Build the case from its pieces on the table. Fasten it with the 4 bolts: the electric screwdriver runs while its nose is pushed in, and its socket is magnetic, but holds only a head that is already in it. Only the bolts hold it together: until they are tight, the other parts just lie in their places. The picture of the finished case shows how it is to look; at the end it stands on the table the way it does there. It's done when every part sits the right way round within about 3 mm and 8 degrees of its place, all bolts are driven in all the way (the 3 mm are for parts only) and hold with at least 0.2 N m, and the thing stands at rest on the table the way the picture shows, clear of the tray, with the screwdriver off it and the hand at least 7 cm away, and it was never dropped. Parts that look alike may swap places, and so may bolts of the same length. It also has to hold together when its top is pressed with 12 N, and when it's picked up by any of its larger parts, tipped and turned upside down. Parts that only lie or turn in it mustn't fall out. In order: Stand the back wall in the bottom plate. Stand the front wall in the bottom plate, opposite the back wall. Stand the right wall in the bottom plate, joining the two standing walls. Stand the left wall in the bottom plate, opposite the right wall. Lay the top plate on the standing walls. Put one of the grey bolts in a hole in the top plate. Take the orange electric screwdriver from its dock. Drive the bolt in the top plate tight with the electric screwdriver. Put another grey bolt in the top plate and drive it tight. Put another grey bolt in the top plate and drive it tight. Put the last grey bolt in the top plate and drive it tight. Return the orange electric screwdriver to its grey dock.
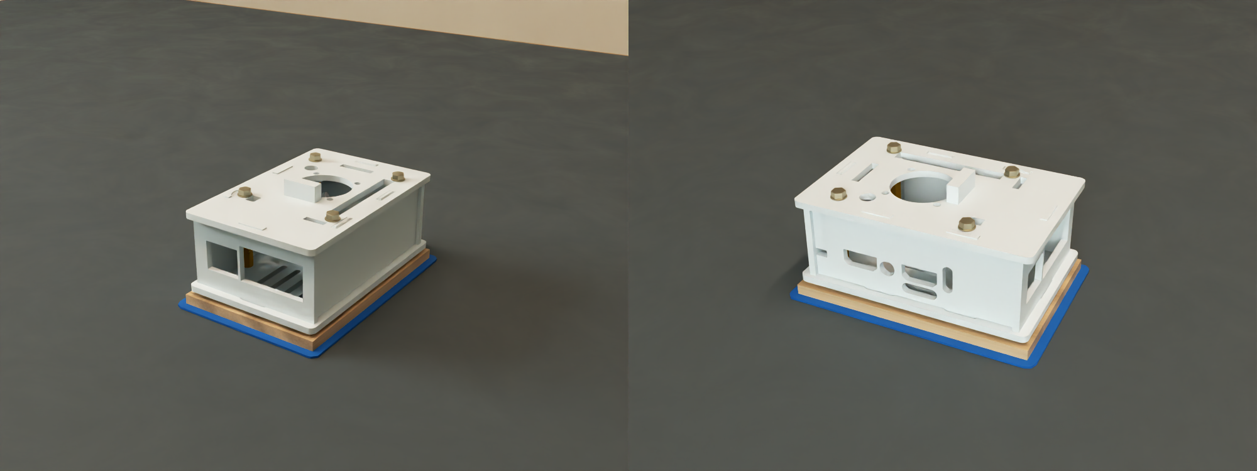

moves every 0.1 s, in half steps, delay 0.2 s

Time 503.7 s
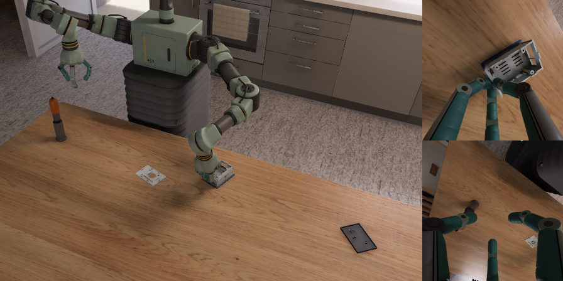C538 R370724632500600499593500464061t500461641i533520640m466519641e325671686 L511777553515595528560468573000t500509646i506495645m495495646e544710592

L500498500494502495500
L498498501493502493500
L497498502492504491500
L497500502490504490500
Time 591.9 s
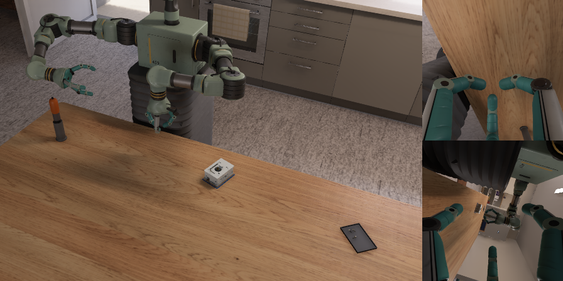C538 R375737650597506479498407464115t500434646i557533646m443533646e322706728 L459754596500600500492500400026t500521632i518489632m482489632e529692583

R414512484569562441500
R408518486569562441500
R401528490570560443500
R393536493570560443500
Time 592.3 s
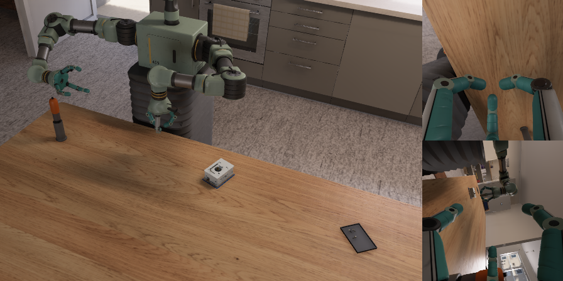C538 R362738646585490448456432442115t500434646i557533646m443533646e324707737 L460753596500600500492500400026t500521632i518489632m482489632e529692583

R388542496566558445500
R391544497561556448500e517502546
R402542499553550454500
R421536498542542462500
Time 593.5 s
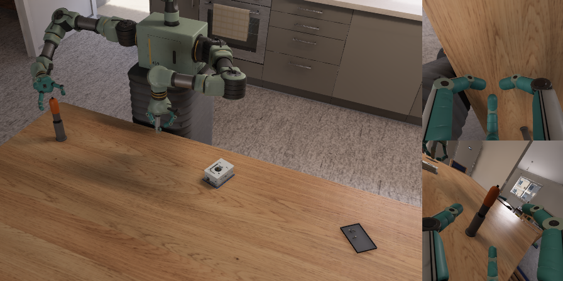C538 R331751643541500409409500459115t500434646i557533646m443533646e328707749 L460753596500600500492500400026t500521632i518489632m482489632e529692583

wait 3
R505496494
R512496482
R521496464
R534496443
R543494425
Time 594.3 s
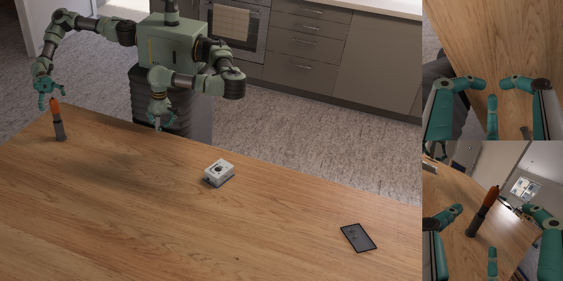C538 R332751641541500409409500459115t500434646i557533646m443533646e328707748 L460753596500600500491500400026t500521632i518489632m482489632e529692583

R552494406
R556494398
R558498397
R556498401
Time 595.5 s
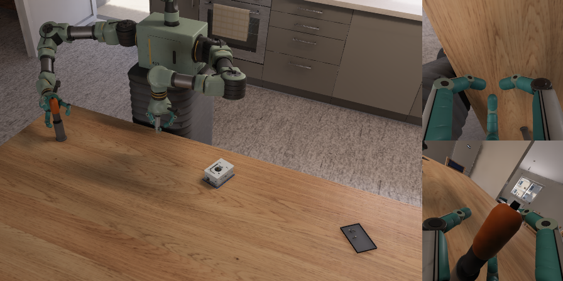C538 R351751606541500409409500459064t500457646i533519646m467519646e321713719 L460753596500600500491500400026t500521632i518489632m482489632e529692583

R517496476t500497501i509505502m491505502e499500470
R513496484t500490503
Rt500490503
hold
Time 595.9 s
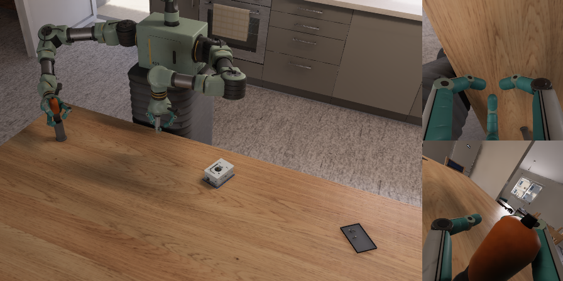C538 R354751601542500409409500458045t500466645i525515644m475515644e321714716 L460754596500600500491500400026t500521632i518489632m482489632e529692583

R504498499
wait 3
R503496501i499499500m501499500
Rt500505501i477486493m524486492
Rt500514499i446468459m554468459
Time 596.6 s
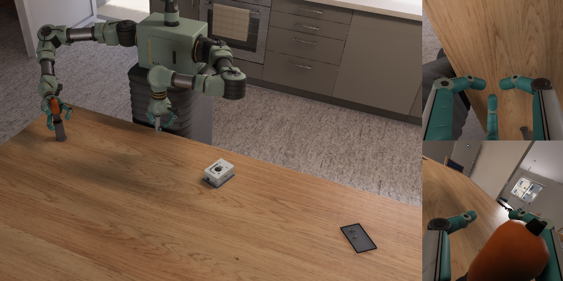C538 R354751601541500409409500459065t500460646i535520646m465520646e321714714 L460753596500600500491500400026t500521632i518489632m482489632e529692583

Rt500530494i444467418m556467418
Rt500532491i475487393m524486393
Rt500525491i494512394m503511393
Rt500517493i492519401m504518399
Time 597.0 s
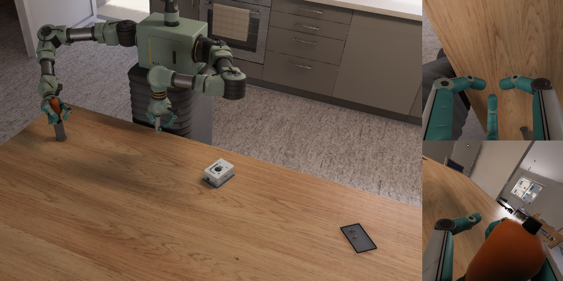C538 R354751600541500409409500459019t500479644i505485624m495485624e321714714 L460753596500600500491500400026t500521632i518489632m482489632e529692583

Rt500513493i491517405m498522399
Rt500506497i489516406m490524403
Rt500504498i494514422m489516422
R499496506502502499500i515519438m482510433
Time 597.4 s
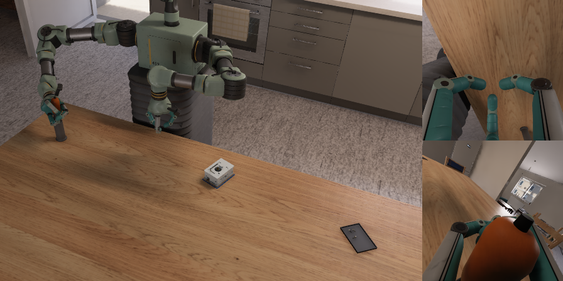C538 R354751600542500409409499458000t500497637i492485588m498498587e321714713 L460753596500600500492500400026t500521632i518489632m482489632e529692583

R497488507504500495500i521521434m483509432
R496480505504500492500i525523434m482509434
R498472504506498491500i527524436m483508432
R498466501506498491500i528524438m482509434
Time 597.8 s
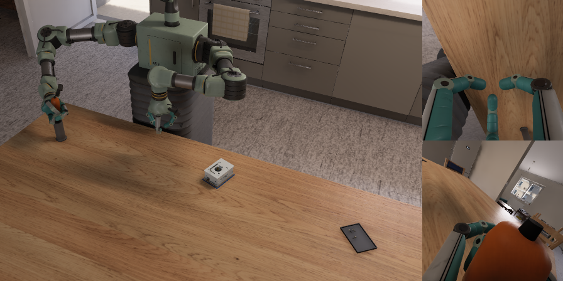C538 R355750599542499409409501458000t500500636i487485582m501499586e321714713 L460754596500600500492500400026t500521632i518489632m482489632e529692583

R499456503505498494500i530523438m483508433
R501454502i529522439m482509434
R503458501503500498500i530523439m483509433
R503468501i530522439m482509434
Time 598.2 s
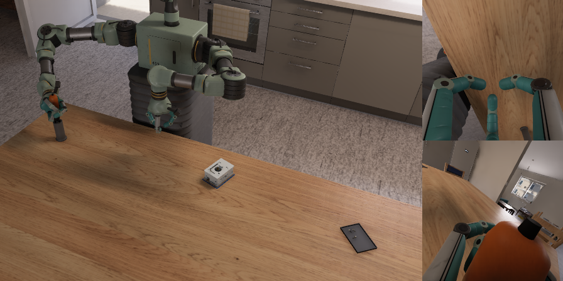C538 R354746600542498409410507458000t500500636i487486581m501500586e321712715 L460753596500600500491500400026t500521632i518489632m482489632e529692583

R504478502503500501500i529521437m483509433
Ri532521439m482510434
Ri531520439m483509433
Rm483510434
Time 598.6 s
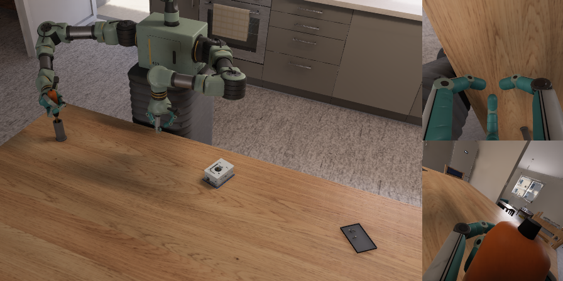C538 R354741600542499409410508458000t500500636i487486581m501500586e321710716 L460753596500600500491500400026t500521632i518489632m482489632e529692583

Ri531518437m484510433
Ri530517438m483510434
Ri533518439m484510433
R503490501i532517440m483511434 L504492502
R503476501i533518440m484510433e500480493 L504478502
R503458501i532516438m483511434e500460493 L503458501
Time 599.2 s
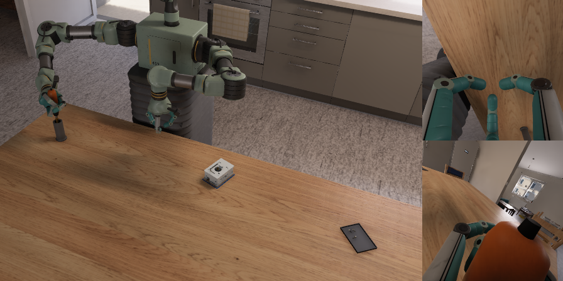C538 R354741600542499409410508458000t500500636i487486581m501500586e321710716 L460753596500600500492500400026t500521632i518489632m482489632e529692583

R503438501i534517440m484511433e500440493 L503438501e497440499
R504426502i533516440m484511434e500426493 L503428501e497430499
R504422502i533517440m485511433e500422493 L504424502e496426498
R504424502i532516438m484512434e500426493 L501426502e496428498
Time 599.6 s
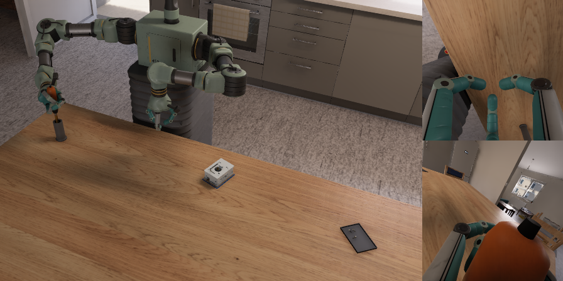C538 R354735600542499409410508458000t500500636i487486581m501500586e321703716 L460747596500600500491500400026t500521632i518489632m482489632e529685583

R503436501i531515439m485512433e500438493 L501438502
R503454501i534516440m484512435 L501456502
Ri532516440m485512433
Ri533517440m484513435
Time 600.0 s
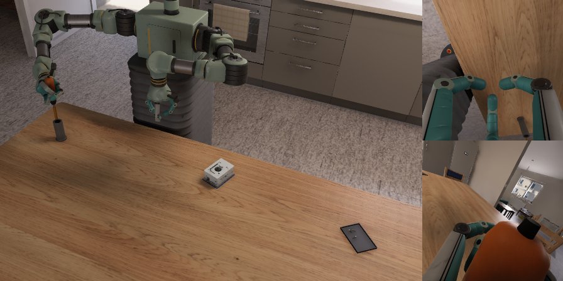C538 R354726600542499409410508458000t500500636i487486581m501500586e321695716 L460738596500600500491500400026t500521632i518489632m482489632e529676583

Ri532516438m485512433
Ri534517440m484513435
Ri533516440m485513433
R504494502i533517440m485513435 L504496502
Ri532516438m486513433
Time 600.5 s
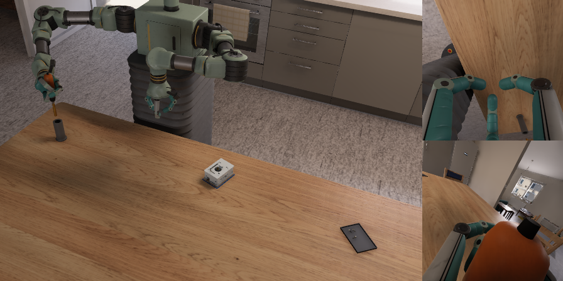C538 R354723600542499409410508458000t500500636i487486581m501500586e321692716 L460735596500600500491500400026t500521632i518489632m482489632e529674583

Ri531515439m485514435
Ri534516440m486513433
Ri532516440m485514435
Ri533517440m486514433
Ri532516438m485514435
Ri534517440m486514434
Ri533516440m485514435
Ri533517440m486514434
Ri532516438m485514435
Ri531516439m486514434
Ri534517440m485515435
Ri532516440m486514434
Ri533517440m485515435
Ri532516438m486515434
Ri534517440m486515435
Ri533516440m487515434
Ri533518440m486515435
Ri532516438m487515434
Rm486515435
Ri534517440m487515434
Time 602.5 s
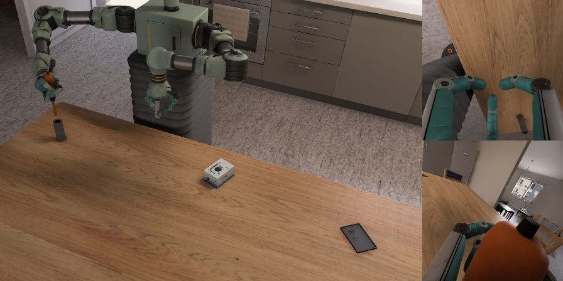C538 R354723600542499409410508458000t500500636i487486581m501499586e321692716 L460735596500600500491500400026t500521632i518489632m482489632e529674583

Rm486516435
Ri533516440m487515434
Ri532516438m486516435
Ri535518440m487515434
Ri533516440m486516435
Ri532516438m487515434
Ri535518440m486516435 B500502500
Ri533516440m487515434 B500509500
Ri532516438m486516435 B499518500
Ri535518440m487516434 B499527500
Ri533516440m486516435 B499536500
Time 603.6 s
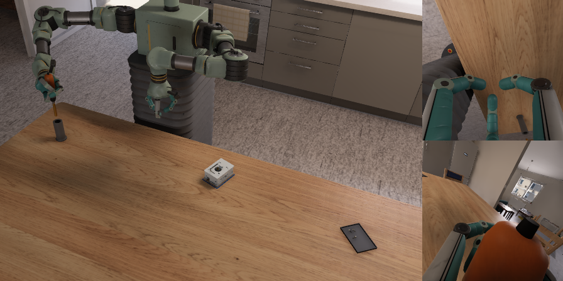C538 R355723599542499409410508458000t500500636i487486581m501499586e322692716 L461735596500600500491500400026t500521632i518489632m482489632e530674583

Ri532516438m487516434 B499545500
Ri535518440m486516435 B499552500
Ri533516440m487516434 B499558500
Ri532516438m486516435 B498564500
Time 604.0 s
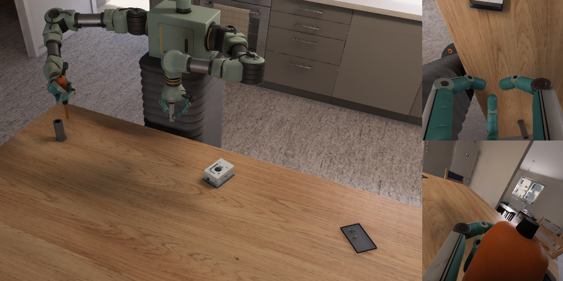C538 R374723593542499409410508458000t500500636i486485581m501499586e340692709 L479735589500600500491500400026t500521632i518489632m482489632e549674577

Ri535518440m487516434 B498568500
Ri533516440m486516435 B498571501
Ri532516438m487516434 B498574501
Ri535518440m486516435 B498575500
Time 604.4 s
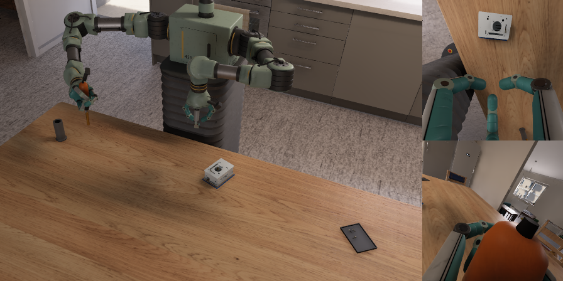C538 R399723584542499409410508458000t500500636i486485581m501499586e366692700 L505735580500600500492500400026t500521632i518489632m482489632e574674567

Ri533516440m487516434 B498575500
Ri532516438m486516435 B498573500
Ri535518440m487516434 B498571500
Ri533516440m486516435 B498567500
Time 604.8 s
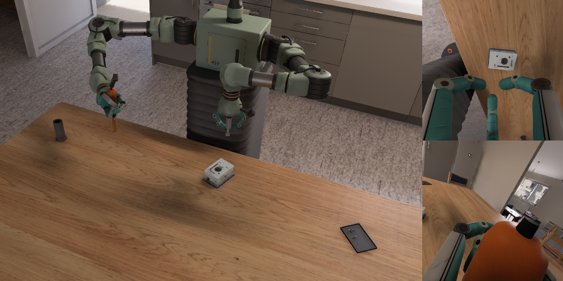C538 R425723574542499409410508458000t500500636i486485581m501499586e387692692 L530735571500600500492500400026t500521632i518489632m482489632e596674560

Ri532516438m487516434 B498562500
Ri535518440m486516435 B499556500
Ri533516440m487516434 B499549500
Ri532516438m486516435 B499542500
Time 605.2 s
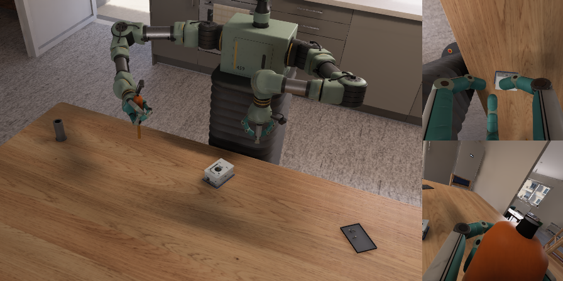C538 R453723565542499409410508458000t500500636i486485581m501499586e419692681 L558735561500600500492500400026t500521632i518489632m482489632e627674548

Ri535518440m487516434 B499533500
Ri533516440m486516435 B499524500
Ri532516438m487516434 B499515501
Ri535518440m486516435
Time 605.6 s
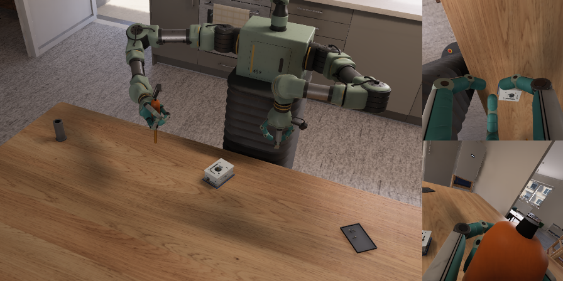C538 R466723560542499409410508458000t500500636i486485581m501499586e430692677 L571735556500600500492500400026t500521632i518489632m482489632e638674544

Ri533516440m487516434
Ri532516438m486516435
Ri535518440m487516434
Ri533516440m486516435
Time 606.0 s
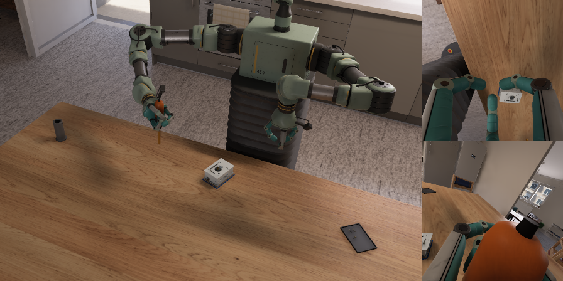C538 R467723559542499409410508458000t500500636i486485581m501499586e434692676 L573735556500600500492500400026t500521632i518489632m482489632e642674543

Ri532516438m487516434
Ri535518440m486516435
Ri533516440m487516434
Ri532516438m486516435
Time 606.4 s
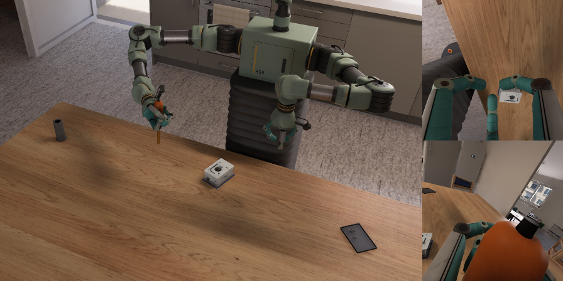C538 R467723559542499409410508458000t500500636i486485581m501499586e434692676 L573735556500600500492500400026t500521632i518489632m482489632e642674543

Ri535518440m487516434
Ri533516440m486516435
Ri532516438m487516434
Ri535518440m486516435
Ri533516440m487516434
